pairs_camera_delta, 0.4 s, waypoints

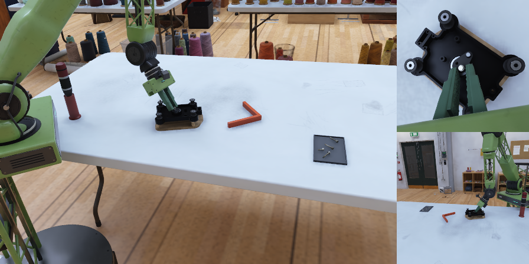R -90 -83 1312, 48 86 17, -60 46 -65, 13. Base. Camera 653, -7 -85 -52

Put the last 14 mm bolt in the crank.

position x=-1 y=-11 z=-4 grip=+10 | base forward=+0 left=+0 turn_left=+0.0
